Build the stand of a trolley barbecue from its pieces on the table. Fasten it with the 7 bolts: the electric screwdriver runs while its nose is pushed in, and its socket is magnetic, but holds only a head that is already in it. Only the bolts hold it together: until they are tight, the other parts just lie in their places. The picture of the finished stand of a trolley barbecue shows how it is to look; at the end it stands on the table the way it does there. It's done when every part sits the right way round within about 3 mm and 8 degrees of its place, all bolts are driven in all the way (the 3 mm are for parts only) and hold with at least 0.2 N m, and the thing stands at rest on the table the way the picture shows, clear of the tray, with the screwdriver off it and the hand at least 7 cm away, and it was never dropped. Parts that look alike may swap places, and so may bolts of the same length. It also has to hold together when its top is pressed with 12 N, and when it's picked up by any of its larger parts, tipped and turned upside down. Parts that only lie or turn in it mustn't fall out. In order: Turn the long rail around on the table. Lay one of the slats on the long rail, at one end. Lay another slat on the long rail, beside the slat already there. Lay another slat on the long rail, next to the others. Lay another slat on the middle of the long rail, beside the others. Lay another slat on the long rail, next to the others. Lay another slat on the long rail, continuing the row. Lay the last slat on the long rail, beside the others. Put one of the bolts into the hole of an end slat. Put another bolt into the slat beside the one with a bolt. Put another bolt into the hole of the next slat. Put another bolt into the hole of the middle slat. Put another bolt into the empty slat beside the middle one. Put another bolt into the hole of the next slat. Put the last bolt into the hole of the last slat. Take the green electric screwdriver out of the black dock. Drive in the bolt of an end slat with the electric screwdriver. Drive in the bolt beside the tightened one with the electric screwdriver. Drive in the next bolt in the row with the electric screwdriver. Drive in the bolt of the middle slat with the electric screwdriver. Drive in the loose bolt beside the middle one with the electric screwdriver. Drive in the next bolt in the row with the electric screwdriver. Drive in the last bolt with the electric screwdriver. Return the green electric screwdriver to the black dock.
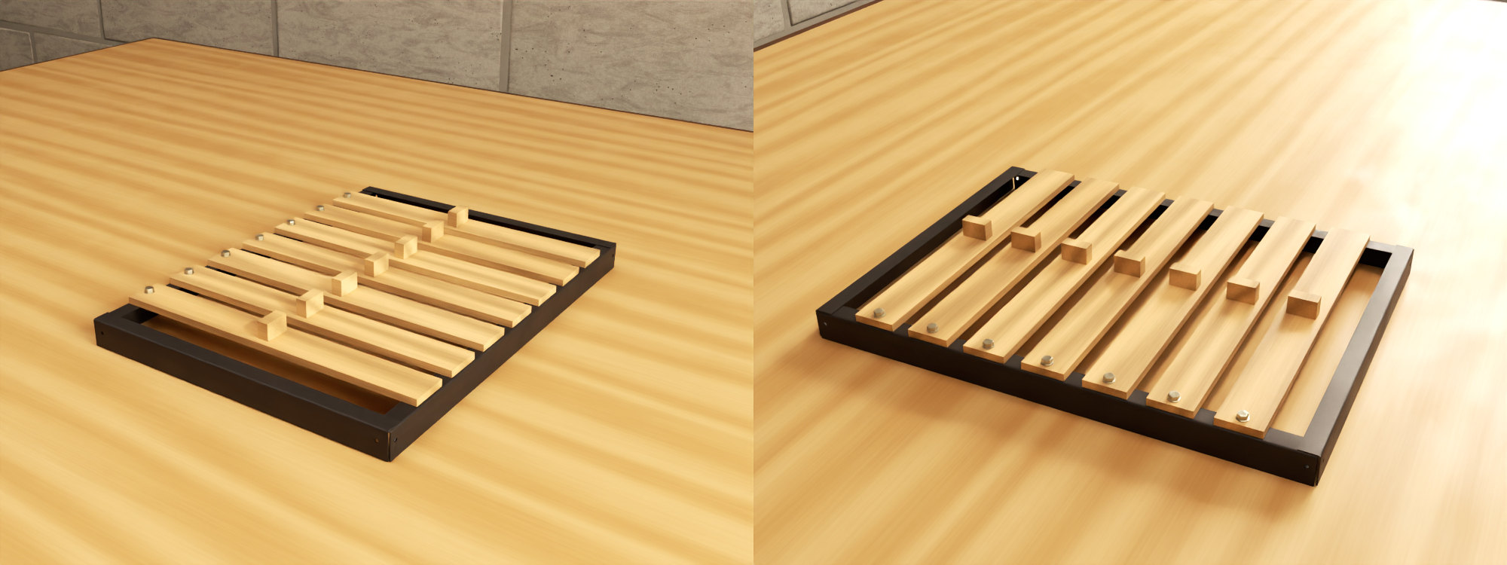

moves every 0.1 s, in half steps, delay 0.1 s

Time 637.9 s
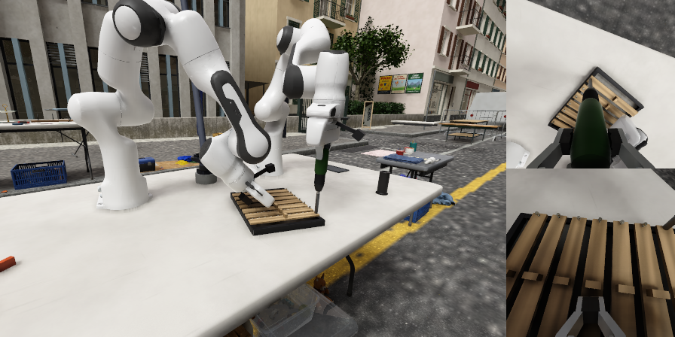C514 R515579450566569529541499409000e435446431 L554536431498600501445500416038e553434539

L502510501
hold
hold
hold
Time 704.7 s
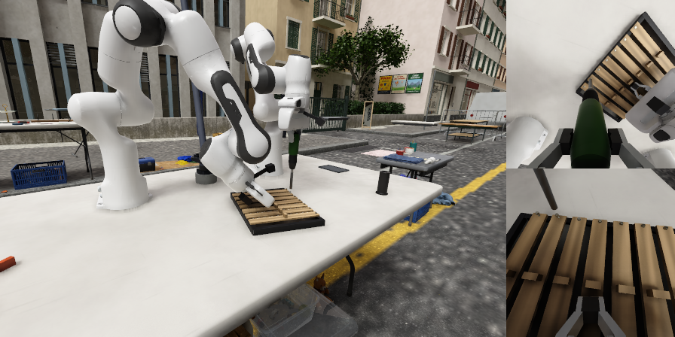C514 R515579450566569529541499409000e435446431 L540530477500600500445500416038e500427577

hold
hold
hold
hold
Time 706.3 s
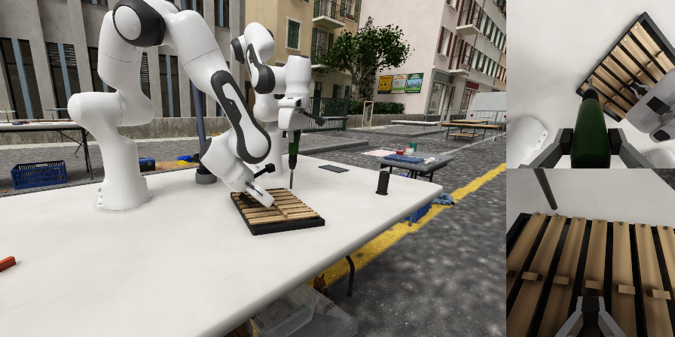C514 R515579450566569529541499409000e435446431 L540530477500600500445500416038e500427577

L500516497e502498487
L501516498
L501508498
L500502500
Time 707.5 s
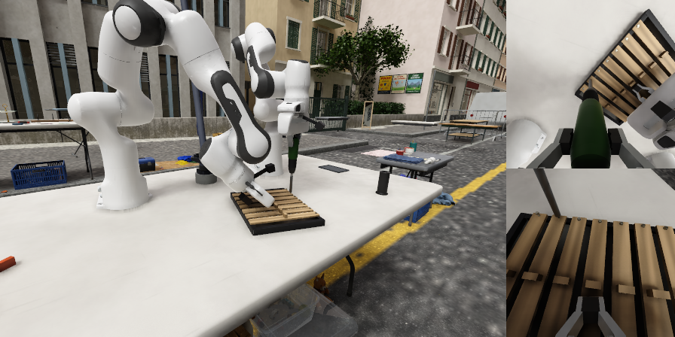C514 R515579450566569529541499409000e435446431 L540534477500600500445500417038e501426574

L502508501
hold
hold
L500506500
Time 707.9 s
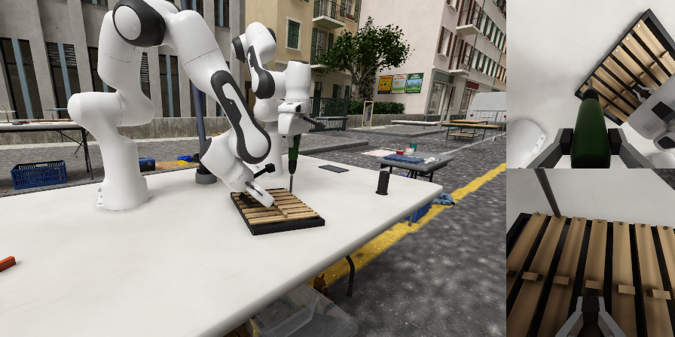C514 R515579450566569529541499409000e435446431 L540534477500600500445500416038e501426573

hold
hold
hold
hold
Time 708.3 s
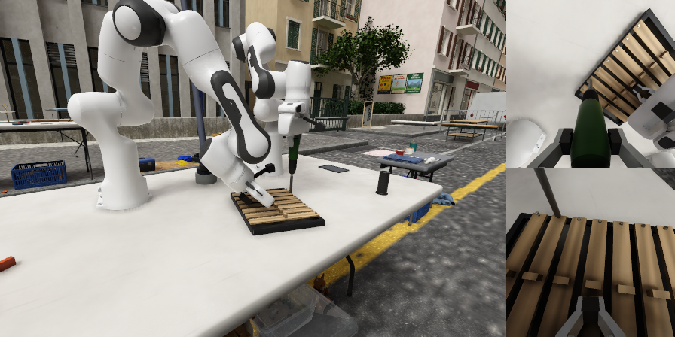C514 R515579450566569529541499409000e435446431 L540534477500600500445500416038e501426573

L500508500
L502510501
L500510503
L499508502
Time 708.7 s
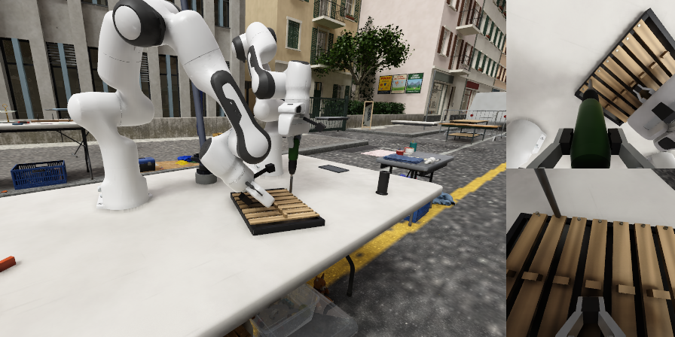C514 R515579450566569529541499409000e435446431 L540535477499600500445500416038e502426573

hold
L498508499
L500510500
hold
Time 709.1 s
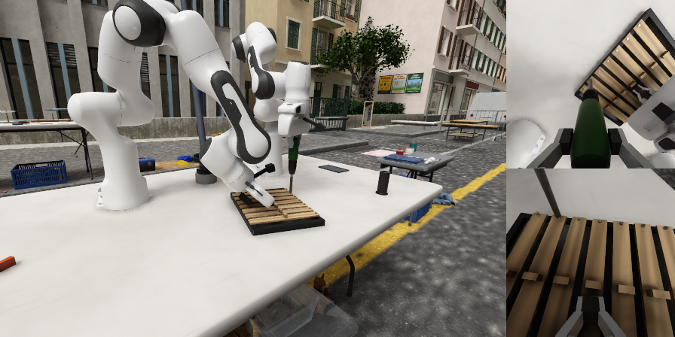C514 R515579450566569529541499409000e435446431 L540535477500600500445500416038e502426573

hold
hold
hold
hold
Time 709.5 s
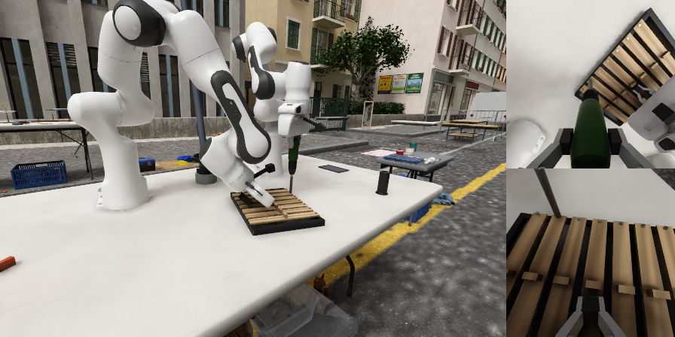C514 R515579450566569529541499409000e435446431 L540535477500600500445500416038e502426573

L497510500
hold
hold
L499510502
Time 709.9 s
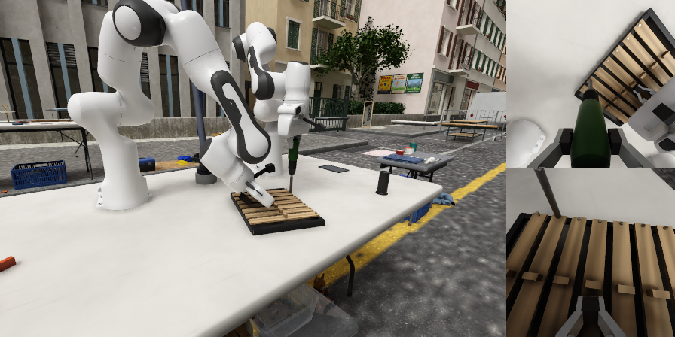C514 R515579450566569529541499409000e435446431 L540535477500600500445500416038e502426573

hold
hold
hold
L500510500
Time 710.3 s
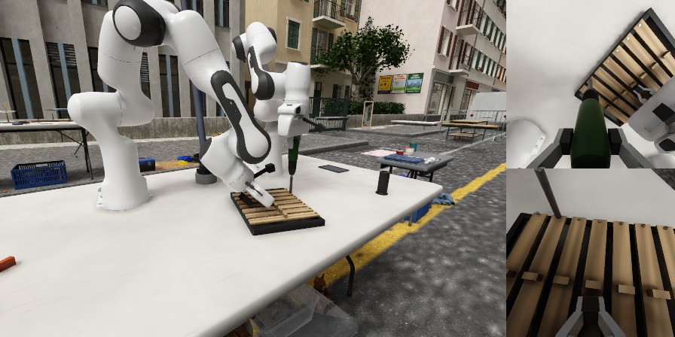C514 R515579450566569529541499409000e435446431 L540535477500600500445500416038e502426573

hold
L500510503
hold
hold
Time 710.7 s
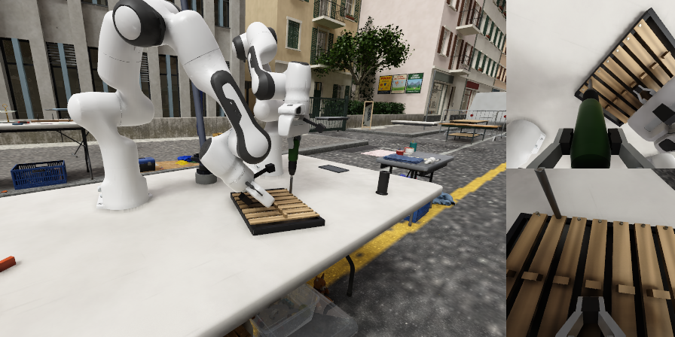C514 R515579450566569529541499409000e435446431 L540536477500600500446500416038e502426573

hold
hold
hold
hold
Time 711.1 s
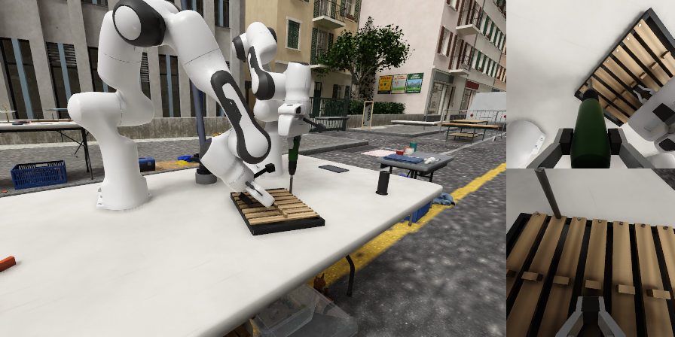C514 R515579450566569529541499409000e435446431 L540536477500600500445500416038e502426573

hold
hold
hold
hold
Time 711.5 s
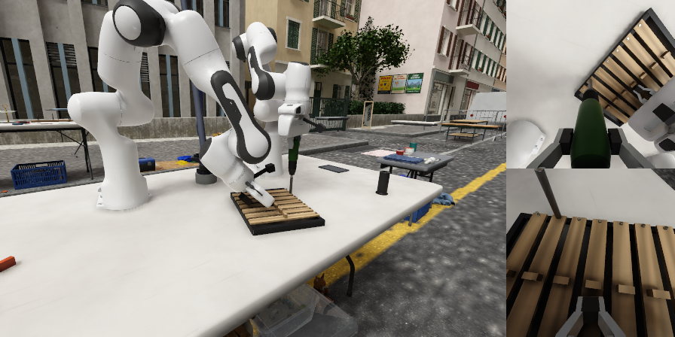C514 R515579450566569529541499409000e435446431 L540536477500600500445500416038e502426573

hold
hold
hold
hold
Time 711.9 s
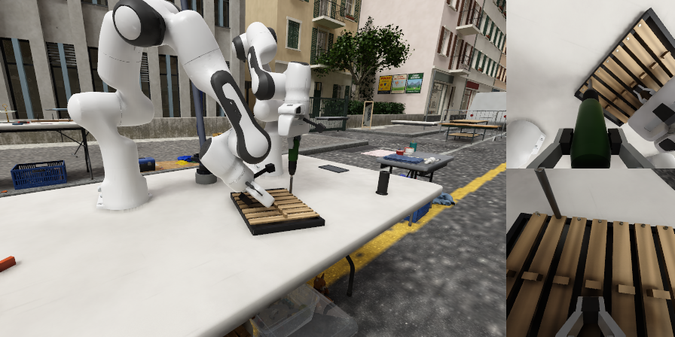C514 R515579450566569529541499409000e435446431 L540536477500600500445500416038e502426573

hold
hold
hold
hold
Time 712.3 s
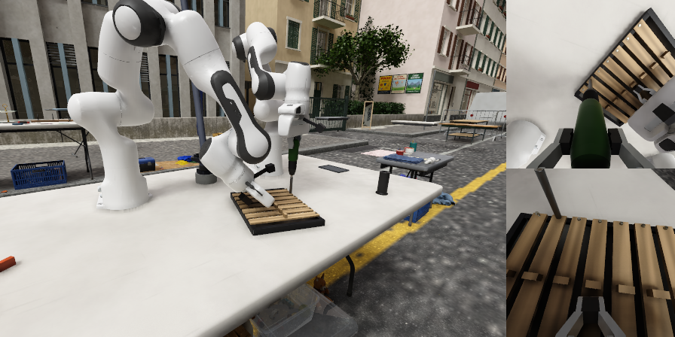C514 R515579450566569529541499409000e435446431 L540536477500600500445500416038e502426573

hold
hold
hold
hold
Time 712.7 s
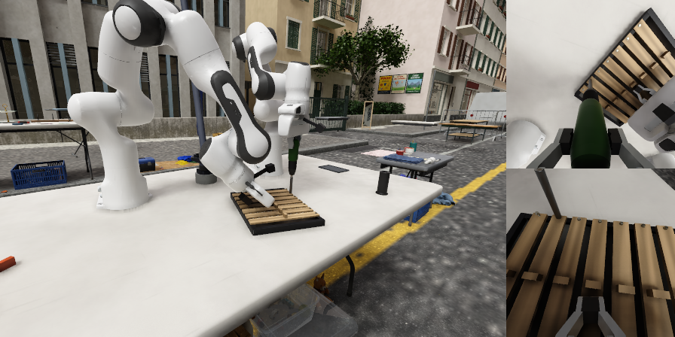C514 R515579450566569529541499409000e435446431 L540536477500600500445500416038e502426573

hold
L499502502
L500486500
L497474508
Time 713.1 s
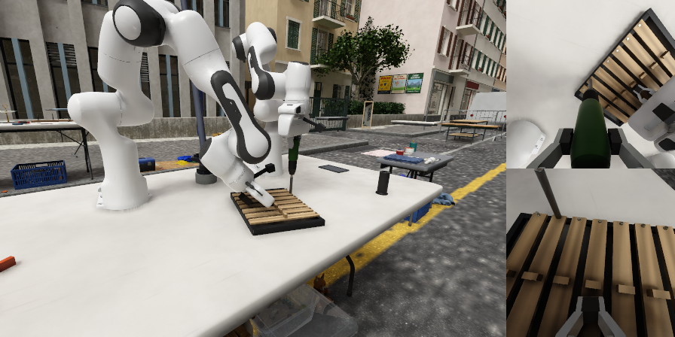C514 R515579450566569529541499409000e435446431 L540534477500600500445500416038e501426574

L491470526
L488474540
L490488540
L493500530
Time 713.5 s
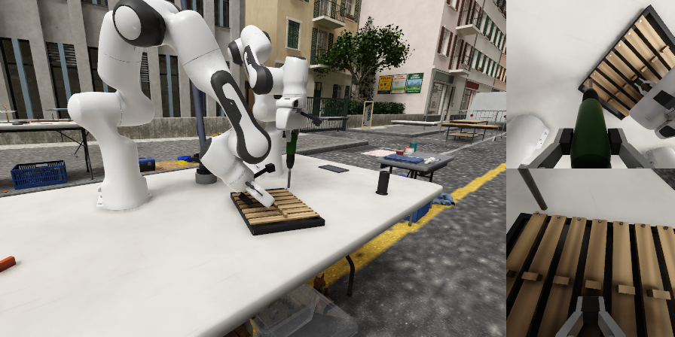C514 R515579450566569529541499409000e435446431 L538530483500600499445499417038e495429583

L497500515
hold
hold
hold
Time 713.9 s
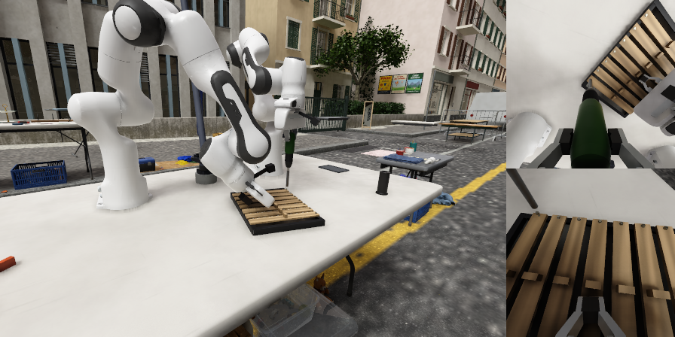C514 R515579450566569529541499409000e435446431 L538530485500600500445500417038e494430585

hold
hold
hold
hold
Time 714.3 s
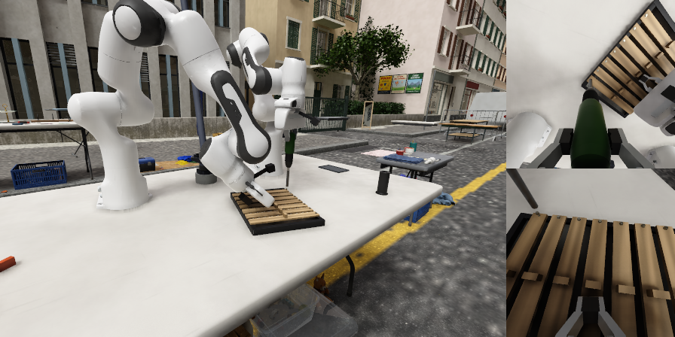C514 R515579450566569529541499409000e435446431 L538530485500600500445500417038e494430585

hold
hold
hold
hold
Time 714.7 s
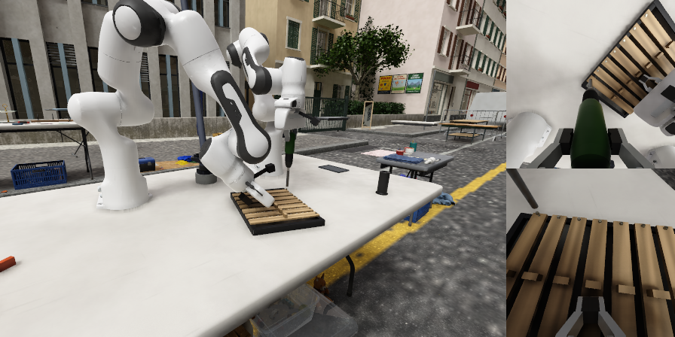C514 R515579450566569529541499409000e435446431 L538530485500600500445500417038e494430585

hold
hold
hold
hold
